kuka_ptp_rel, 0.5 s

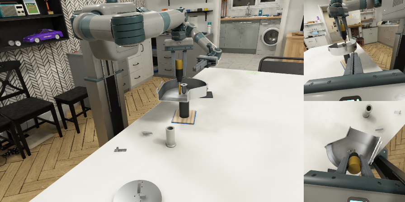R joints 90 25 -88 119 -89 91 -23, 484 -50 255, 0 1 -100, -89 -46 0, 36. L joints 51 67 -80 99 -19 63 -111, 458 219 201, -17 -97 -15, -99 17 0, 2. Torso joints 750. Base. Camera 925 -927 563, -52 74 -42, 83 55 -8

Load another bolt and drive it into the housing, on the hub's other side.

R: PTP_REL {A1 2.57, A2 -0.08, A3 2.21, A4 -0.40, A5 3.62, A6 1.75, A7 -0.09}
R: GRIP(0.2)
L: GRIP(0.0)
